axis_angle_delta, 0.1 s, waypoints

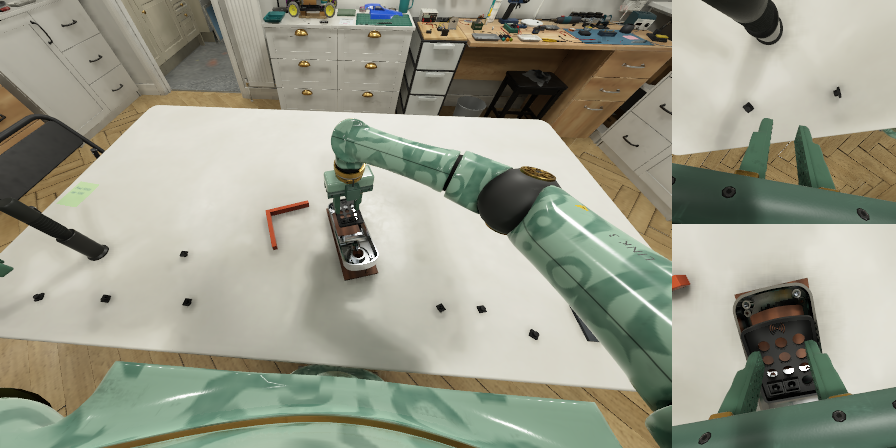R 544 3 835, 0 0 -100, 30 -95 0, 43. L 288 666 914, 0 -1 -100, -37 -93 1, 24. Base. Camera 158 5 1312, 57 4 -82, 7 -100 0

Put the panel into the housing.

right position: 0.0 0.0 0.0; rotation: 0.65 0.56 0.52 0.3; gripper: 4.9
left position: -1.3 5.6 -6.4; rotation: 0.24 -0.21 -0.95 2.1
base: 0.0 0.0 0.0
